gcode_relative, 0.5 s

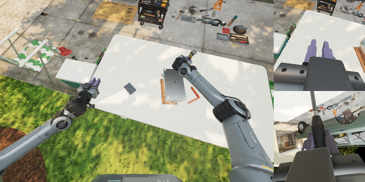R 733 -391 1096, 58 -61 -54, 73 69 0, 30. L 507 247 1187, 89 -16 -42, -18 -98 0, 18. Base. Head 0 69. Camera 216 0 1759, 36 0 -93, 0 -100 0

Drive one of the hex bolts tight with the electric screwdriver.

T1 G91 G1 X-0.6 Y0.0 Z-4.2 A0.0 B0.0 C0.0 S0.4
